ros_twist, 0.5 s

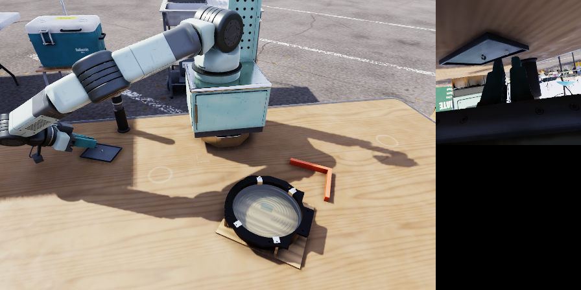R 35 -475 34, -45 66 -61, -82 -57 0, 12. Camera 814 -186 591, -77 16 -62, 18 98 2

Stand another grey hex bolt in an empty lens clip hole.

twist: {linear: {x: -0.008, y: 0.008, z: -0.017}, angular: {x: 0.00, y: 0.00, z: 0.00}}
gripper: {position: 0.012}
